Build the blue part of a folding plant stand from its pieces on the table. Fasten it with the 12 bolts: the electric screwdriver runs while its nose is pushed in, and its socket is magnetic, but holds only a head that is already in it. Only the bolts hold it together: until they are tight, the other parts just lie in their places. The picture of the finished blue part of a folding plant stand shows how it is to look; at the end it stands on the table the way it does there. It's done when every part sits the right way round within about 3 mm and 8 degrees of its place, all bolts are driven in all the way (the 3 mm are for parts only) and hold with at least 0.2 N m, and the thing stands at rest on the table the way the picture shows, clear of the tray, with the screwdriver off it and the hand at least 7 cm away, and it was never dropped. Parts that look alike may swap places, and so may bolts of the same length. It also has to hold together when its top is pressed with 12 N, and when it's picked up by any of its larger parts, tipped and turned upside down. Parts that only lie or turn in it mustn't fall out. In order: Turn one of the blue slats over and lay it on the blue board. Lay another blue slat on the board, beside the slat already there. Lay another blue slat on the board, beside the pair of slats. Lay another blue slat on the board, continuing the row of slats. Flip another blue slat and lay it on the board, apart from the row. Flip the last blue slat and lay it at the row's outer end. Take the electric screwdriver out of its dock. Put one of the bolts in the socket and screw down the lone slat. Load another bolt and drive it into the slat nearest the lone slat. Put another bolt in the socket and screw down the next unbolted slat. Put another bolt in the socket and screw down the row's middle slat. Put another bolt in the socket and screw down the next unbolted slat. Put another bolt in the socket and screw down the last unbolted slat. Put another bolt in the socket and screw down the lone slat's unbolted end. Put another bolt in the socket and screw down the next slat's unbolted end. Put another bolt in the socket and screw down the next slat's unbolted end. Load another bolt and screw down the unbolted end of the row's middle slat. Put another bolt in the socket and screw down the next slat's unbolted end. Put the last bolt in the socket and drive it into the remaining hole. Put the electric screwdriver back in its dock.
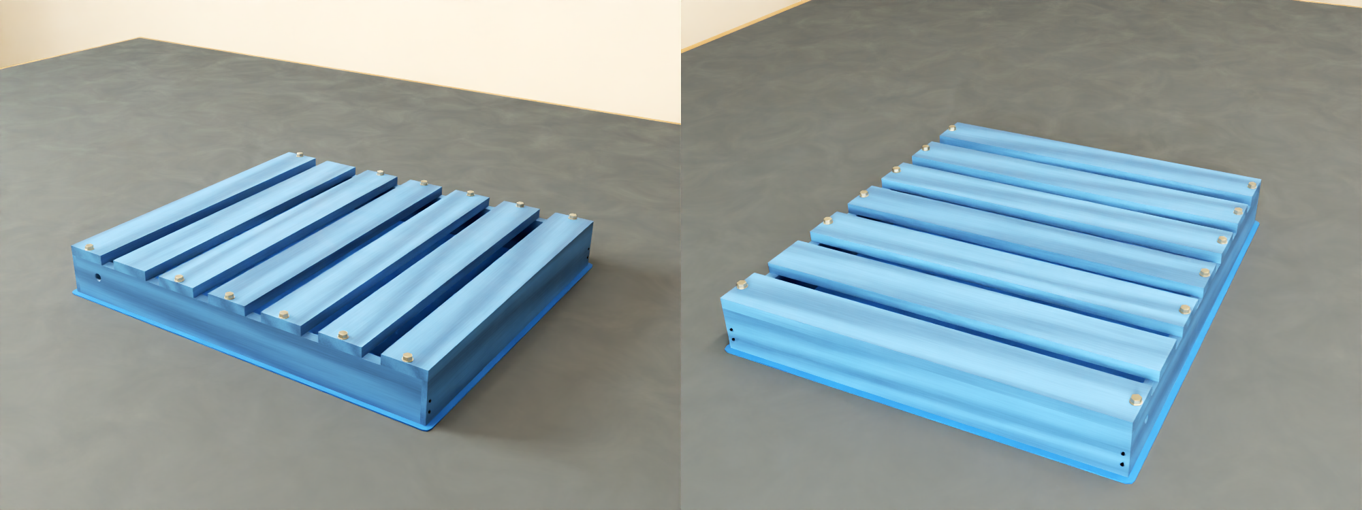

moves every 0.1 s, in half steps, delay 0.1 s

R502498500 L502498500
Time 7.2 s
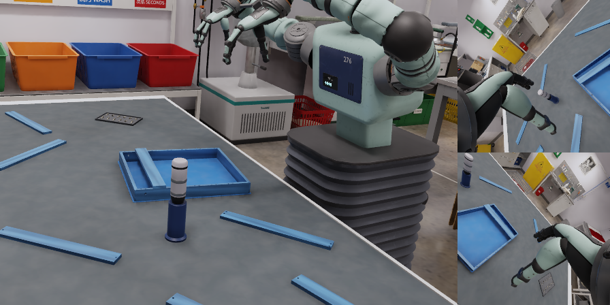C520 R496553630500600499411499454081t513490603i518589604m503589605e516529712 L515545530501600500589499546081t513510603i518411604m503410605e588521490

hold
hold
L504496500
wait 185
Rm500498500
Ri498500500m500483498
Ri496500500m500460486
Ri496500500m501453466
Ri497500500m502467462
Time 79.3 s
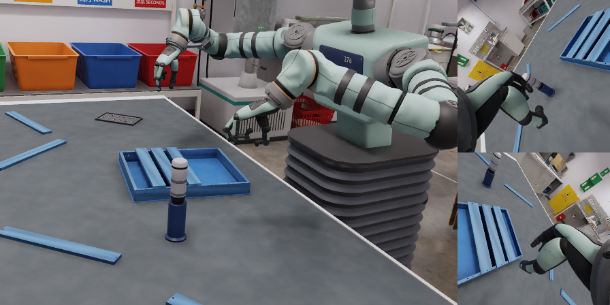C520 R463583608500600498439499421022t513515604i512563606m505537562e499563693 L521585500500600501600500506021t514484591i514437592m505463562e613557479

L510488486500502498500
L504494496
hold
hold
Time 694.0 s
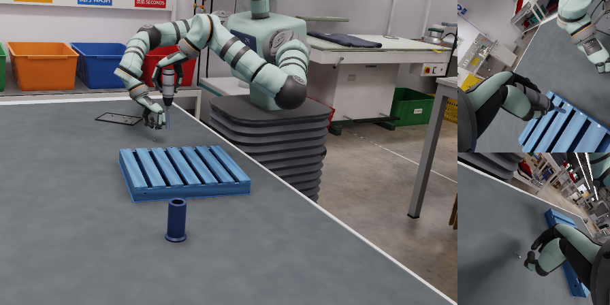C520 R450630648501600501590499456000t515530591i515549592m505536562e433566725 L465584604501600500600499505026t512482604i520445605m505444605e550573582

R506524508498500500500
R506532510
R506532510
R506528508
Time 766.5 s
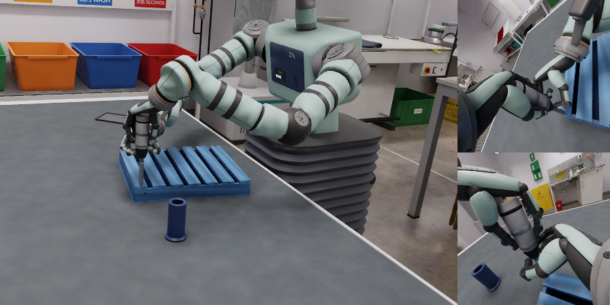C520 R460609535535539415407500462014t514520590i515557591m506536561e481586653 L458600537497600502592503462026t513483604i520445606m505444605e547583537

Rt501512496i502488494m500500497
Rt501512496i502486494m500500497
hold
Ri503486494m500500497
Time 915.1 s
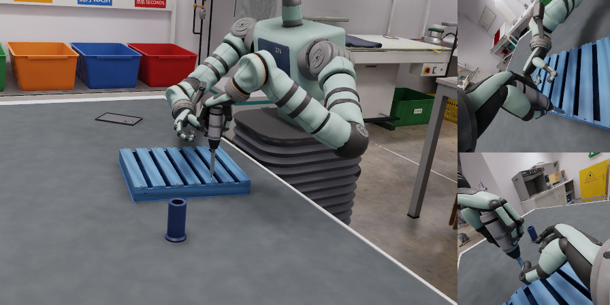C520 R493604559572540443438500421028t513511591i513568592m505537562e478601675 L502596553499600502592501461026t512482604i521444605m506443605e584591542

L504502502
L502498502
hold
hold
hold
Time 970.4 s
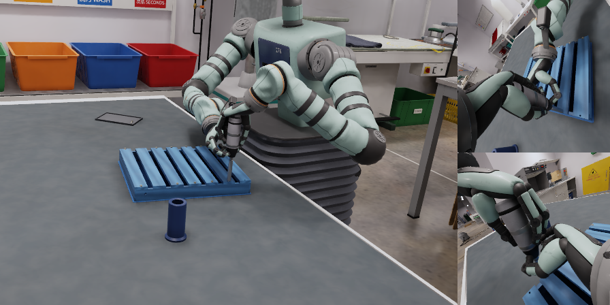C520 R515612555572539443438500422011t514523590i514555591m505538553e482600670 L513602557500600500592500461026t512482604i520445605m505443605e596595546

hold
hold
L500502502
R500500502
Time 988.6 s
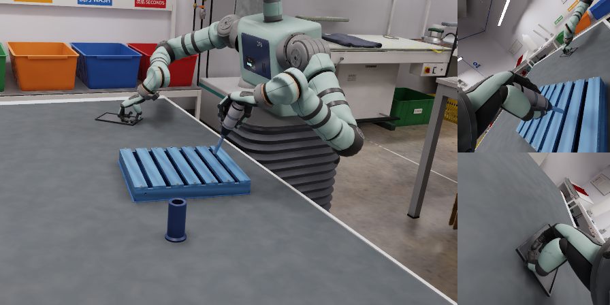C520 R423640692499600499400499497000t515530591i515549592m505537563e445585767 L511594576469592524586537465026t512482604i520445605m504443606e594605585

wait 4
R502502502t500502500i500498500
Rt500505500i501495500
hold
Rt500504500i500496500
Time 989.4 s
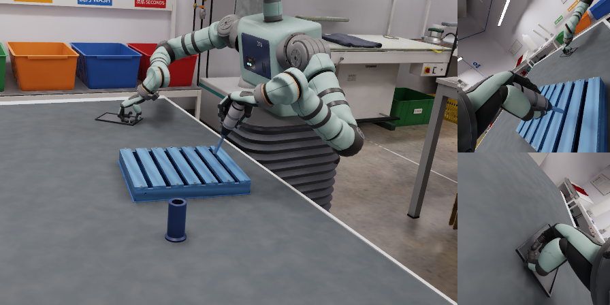C520 R423640692499600499400499497000t515533591i516545591m505537563e445585767 L511594576469592524586537465026t512482604i520445605m504443606e594605585

Rt500500499i499500500m500500499
Rt501501499i500499499m500500498
Rm500500497
Ri500498500
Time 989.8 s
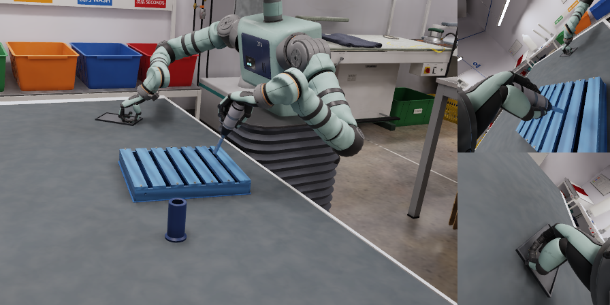C520 R423640692499600499400498497000t515533590i516545591m506537561e445585767 L511594576469592524586537465026t512482604i520445605m504443606e594605585

Rt500502499m500500497
hold
Rm500500498
hold
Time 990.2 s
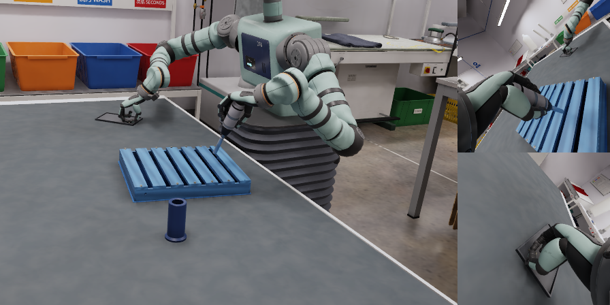C520 R423640692498600499400498497000t514533590i516544591m506537558e445585767 L511594576469592524586537465026t512482604i520445605m504443606e594605585

hold
L500494504
R502496502 L494494508
R502490502 L486492512498500498500
R502482502i500498499 L474488520498500496500
R502474498500496502500 L464484528498498494500
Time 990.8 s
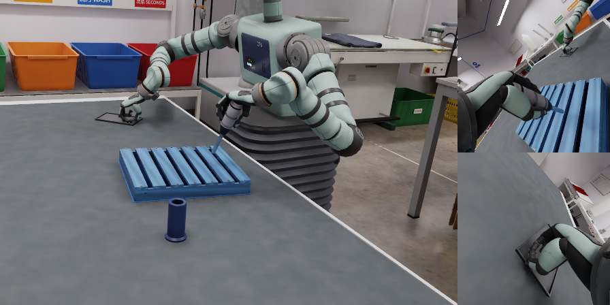C520 R423639692499600499400499497000t514533590i516544592m506537557e445584767 L509594577471593523586536465026t512482604i520445605m504443606e592604584

R504474490504488508500 L458484534498498492500m501512495
R506476484506484512500 L454482538498498492500e458488476
R506480478508478514500 L452482538498498492500
R508484472508472516500 L450482538496500494500
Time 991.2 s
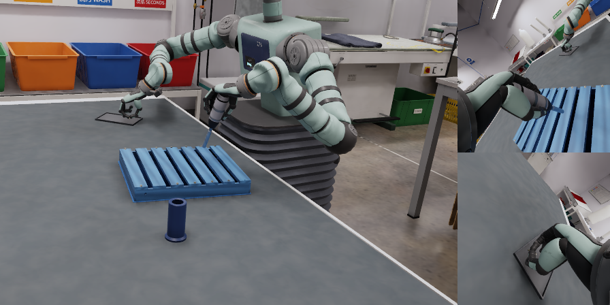C520 R423634689492600502401492487000t514533590i516544592m506537557e444583765 L499591584477595521589530466026t512483604i520445605m506443606e584600578

R510486470508470518500 L452482536496500494500
R510488470510470520500e492496478 L452482536498498492500i498512496
R510488470510470520500 L450482538498498492500e440482482
R508488472508470520500 L450484538496498494500
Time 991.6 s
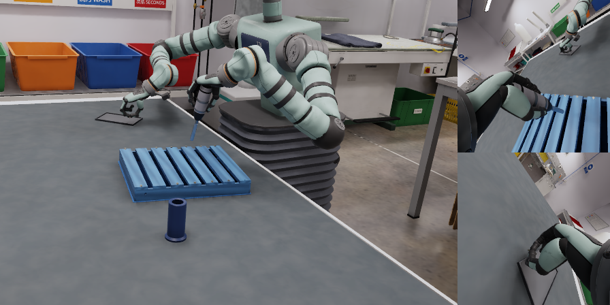C520 R425631681475597506410479461000t514533590i516544592m506537557e442583760 L486588593484597519591522466026t512483604i520445605m506443606e572595573

R508488472508470520500 L450484538498498494500
R510486472510470518500 L450482538498498494500
R510486472510470518500 L450480538498498494500
R510488472508470518500 L450480538498498492500e428478497
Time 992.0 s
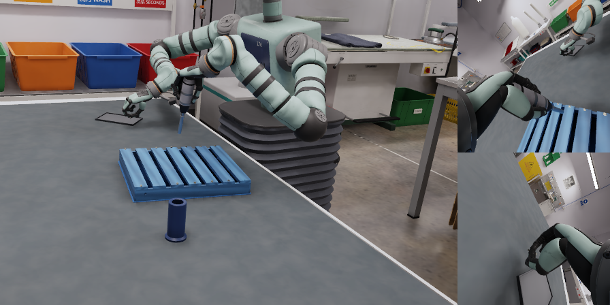C520 R426629676461592506424471442000t514533590i516544592m506537557e441582757 L476586600489598517593517466026t512483604i520445605m506443606e559589570

R508488472508470518500 L450482538498500492500
R508488472508470520500e490482482 L452482538496500494500
R510486472508470520500 L452482538496498494500
R510486472510470518500 L452482536498498494500
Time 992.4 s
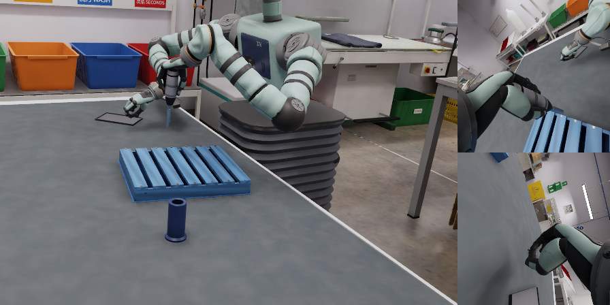C520 R427627669447585501444466424000t514533590i516544592m506537557e439579753 L465584608495599515594510467026t512482604i520446605m506443606e543583570

R510488472510472518500 L452482538498498494500t503476493
R508488472508470518500 L450482538498498492500t503476492
R508488472508470518500 L450480538498498492500e432478528
R508488474510470520500 L452480538496500494500
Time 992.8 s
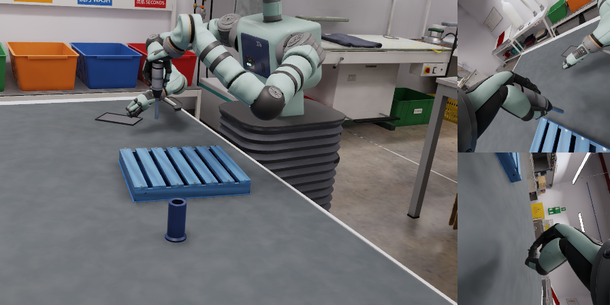C520 R428624662435576494468466412000t514533590i516544592m506537557e437575750 L454581615502599513595503468026t512482604i520446605m506443606e529577575

R508486472510470520500e490470482 L452482538496500494500
R508486472510470518500 L452484538498498494500
R508488474510470518500 L452484538498498494500
R508488474508470518500 L450482538496498492500
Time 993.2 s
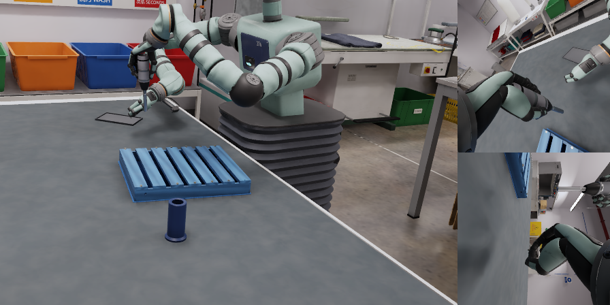C520 R429622655427566484494470405000t514533590i516544592m506537557e436569746 L443578623507599511595497468026t512482604i520446605m506443606e516571582

R508486472508470518500i501498498 L450482538496498492500
R508486472510470518500 L452484538498500494500
R508486472510470518500t500502500e494466478 L454484536498500494500
R508486472510470520500 L458490532496498494500
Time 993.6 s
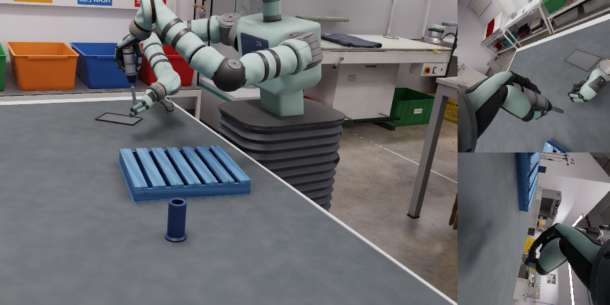C520 R430620648423557471520478405000t514534590i516544591m506537557e435563743 L431576631514599509594489469026t513482604i520446605m506443606e505563592

R508486474510470520500 L470500528m499512495
R506488474510472518500 L482508522498500498500
R506488476508474516500i500498499 L494516512
R506488480508478514500t501502498i500499500 L502520506
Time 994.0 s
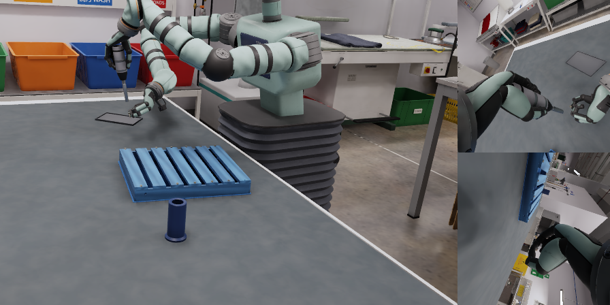C520 R431617642423548457543490411000t514534591i517543590m506537557e434557739 L425577636518598508594485470026t513482604i520446605m506443605e500562598

R504492486506484510500 L504516504
R504494492502490504500i500499500 L504508502i498511496
R504496498e500492492
R502496500
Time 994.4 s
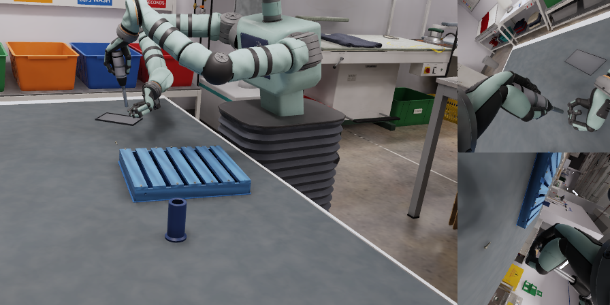C520 R431616639426545451553496415000t515535590i517543591m506537557e434555737 L425581637518598508594485470026t513482604i520446605m506443605e501564597

hold
Li499511496
L504496500
hold
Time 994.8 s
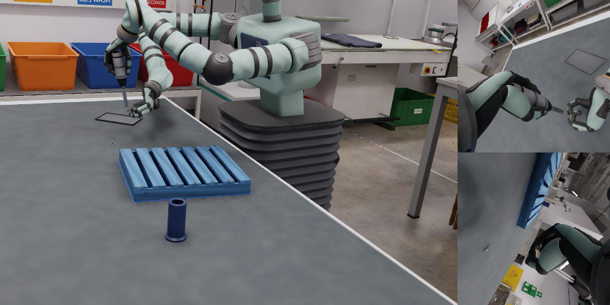C520 R431616639426545451553495415000t515534590i516543591m506537557e434554737 L425581637518598508594486470026t513482604i520446605m506443605e501564597

hold
hold
hold
hold
Lm499512495
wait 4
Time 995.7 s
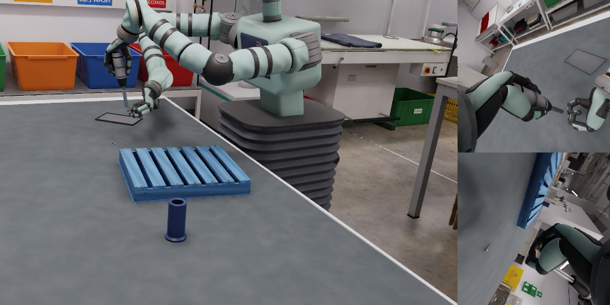C520 R431616639426545451553495415000t515534590i516543591m506537557e434554737 L425581637518598508594486470025t513482604i521446605m505443605e501564597

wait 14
Lt503476493
hold
hold
hold
hold
hold
hold
hold
hold
hold
Lt502476492
hold
hold
Lt501476493i498510497
hold
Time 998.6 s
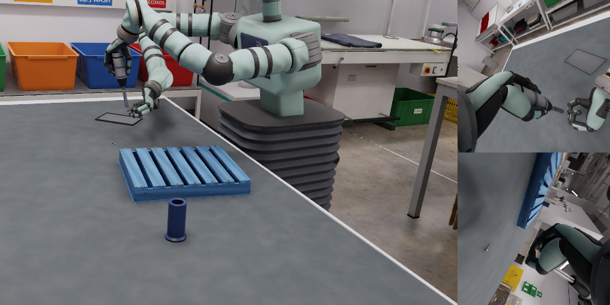C520 R431616639426545451553495415000t515534590i516543591m506537557e434554737 L425581637518598508594486470025t513482604i521446605m505443605e501564597

R502494500 L502492500
R502490500 L504488500
R502484500 L504482502
R502478500 L504476502
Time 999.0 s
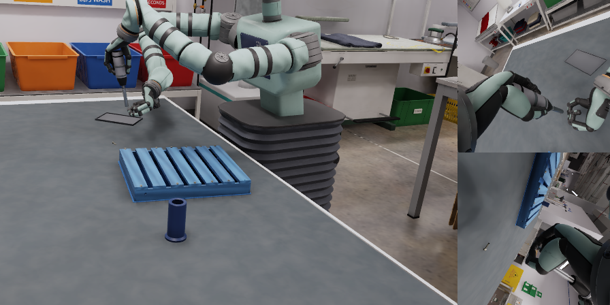C520 R431614638426545451553495415000t515534590i516543591m506537557e434553737 L425580637518598508594485470026t513482604i520446605m505443605e501563597

R502478500 L502476500
R502480500 L502480500
R502486500 L504486500
hold
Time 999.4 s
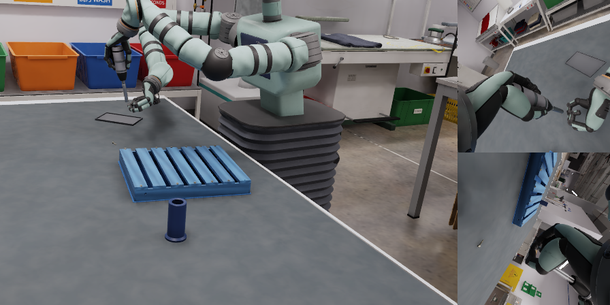C520 R431611638426545451553495415000t515534590i516543591m506537557e434550738 L425576637518598508594485470026t513482604i520446605m505443605e500561597

R504496500
hold
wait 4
L506494496500498500500
L514496490e504512494
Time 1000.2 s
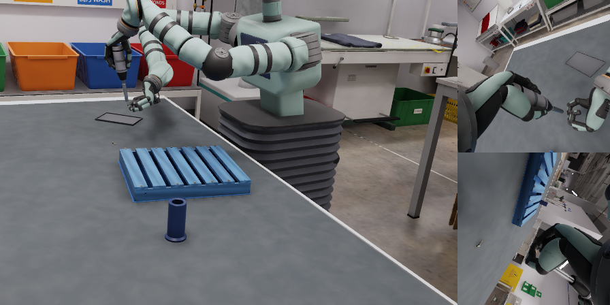C520 R431611638426545451553495415000t515534590i516543591m506537557e434550738 L426576636518598508594485470025t513482604i520446605m505443605e501561597

L526498480498496502500
L538502466498492504500
R502496500500502500500 L550502452498490504500
R502498500500504498500 L560504442496488504500
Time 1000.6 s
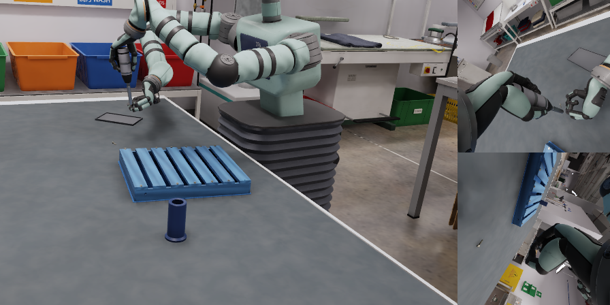C520 R431611639425545451553495415000t515534590i516543591m506537557e434551738 L433577629514599507596488476025t513482604i520446605m505443605e507565589

R500500498500508492500t500501500 L566504436496488506500
R498504498500512484500t500499500i499502500m500500502 L568504436496488504500
R496508498500518480500t500497501i499504501m500500504 L566504436496488504500e568516452
R492508498502522476500t500496500i499505501m500500505 L564504436496488504500
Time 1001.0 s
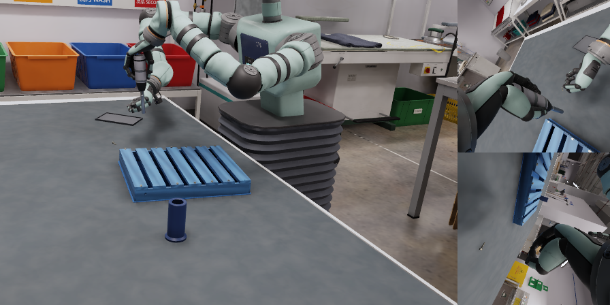C520 R430613638427553458544490411000t515533590i516545591m506537559e434551736 L447579615509599505599492486025t513482604i520446605m505443605e523569576

R492508498502522474500m500500503 L566504436496488504500
R492508498500522472500 L566504434496486504500
R492508498500524472500 L566504434496486504500e578512471
R490510498500524474500 L566504436496488504500
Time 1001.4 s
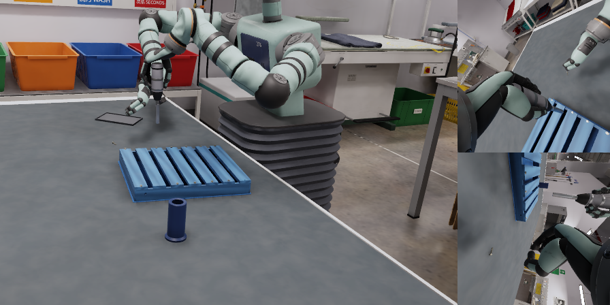C520 R428617638435571473522483404000t515530590i515548592m506537562e434552733 L463582598503600503600497497025t513482604i520446605m505443605e541571567

R492510498500522474500e502498482 L560506442496488504500
R492508498500522474500 L552504450496490502500
R490508498500524474500 L542502462498492502500
R490510498500524472500 L528500476498494500500
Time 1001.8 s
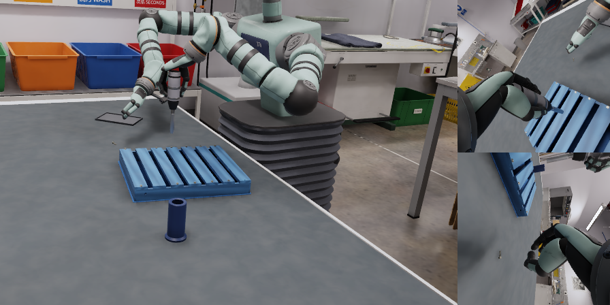C520 R426620637445582482503481402000t515530590i515548592m506537562e435551730 L472583588500600501600500503025t513482604i520446605m505443605e557572564

R490510500500524472500 L516498488498496500500
R488510500500524474500
R490510500500522474500
R490510500500522474500
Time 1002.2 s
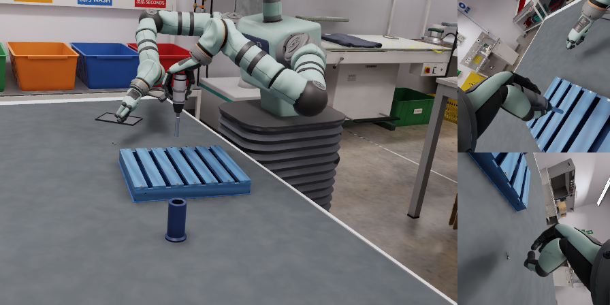C520 R424623637461592491482483403000t515530590i515548592m506537562e435552727 L474584587500600500600500505025t513482604i520446605m505443605e560572564

R488510500500524472500e504494480
R488508500500524472500
R490508500500522474500
R490510500500522474500
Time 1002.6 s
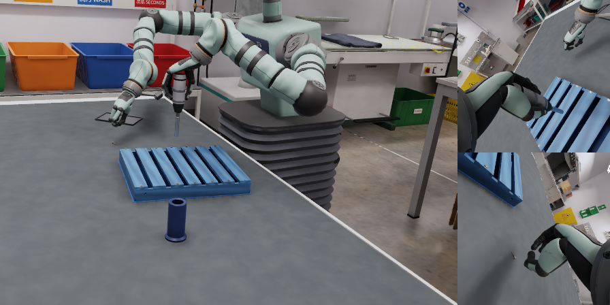C520 R422626636481598497462490408000t515530590i515548592m506537562e436550724 L474584586500600500600500505025t513482604i520446605m505443605e560572564

R490510500500522476500
R492508500500520478500
R494506502500514482500
R496502502500510488500
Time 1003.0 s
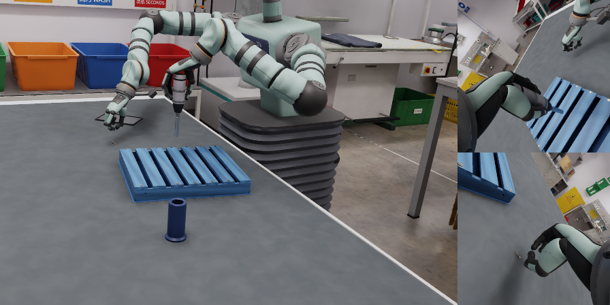C520 R421629636497600499448498415000t515530590i515548592m506537562e436551721 L474584587501600500600499505025t513482604i520446605m505443605e560572564

R498500504500506494500 Lt501476493
hold
hold
hold
hold
